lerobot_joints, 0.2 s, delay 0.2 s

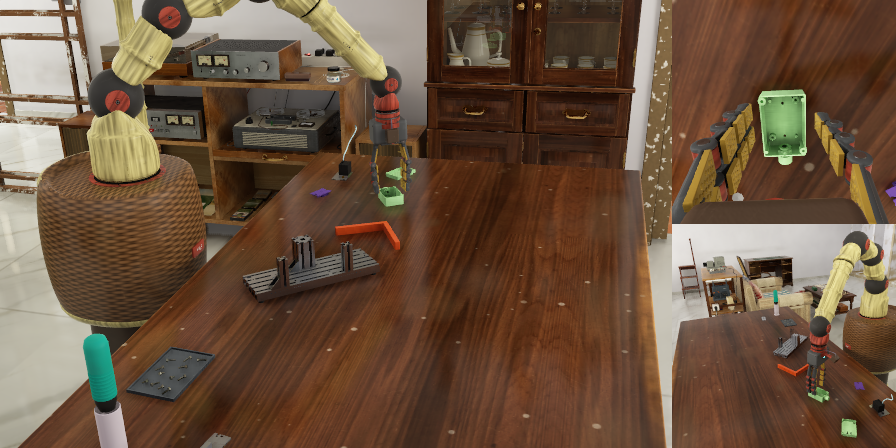R joints -33 38 25 74 -2 41 96, 606 364 53, 3 0 -100, -88 -48 -3, 66. Torso joints 198. Base. Camera 1055 -1627 809, -27 88 -39, 96 27 -4
{"j1.pos": -32.8, "j2.pos": 38.2, "j3.pos": 24.8, "j4.pos": 74.1, "j5.pos": -2.1, "j6.pos": 41.1, "j7.pos": 95.7, "grip.pos": 50, "t1.pos": 198.0, "forward.pos": 0.0, "left.pos": 0.0, "turn_left.pos": 0.0}

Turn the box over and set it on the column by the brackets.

{"j1.pos": -32.8, "j2.pos": 39.9, "j3.pos": 25.5, "j4.pos": 73.5, "j5.pos": -2.1, "j6.pos": 39.1, "j7.pos": 95.8, "grip.pos": 50, "t1.pos": 198.1, "forward.pos": 0.0, "left.pos": 0.1, "turn_left.pos": 0.0}
